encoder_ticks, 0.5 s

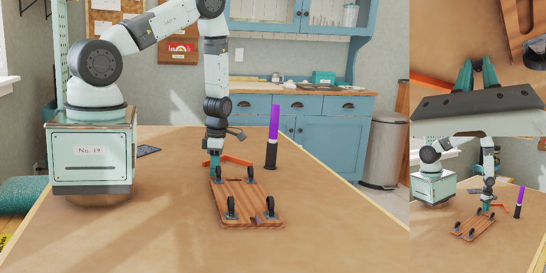R joints -24 56 2 118 -17 7 -123, 359 142 14, 0 -1 -100, -26 -97 1, 22. Camera 144 -1026 453, 14 95 -26, 99 -14 4
1773,2683,2071,3385,1858,2126,646,22

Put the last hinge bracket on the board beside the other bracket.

1851,2598,2051,3411,2031,2183,684,0
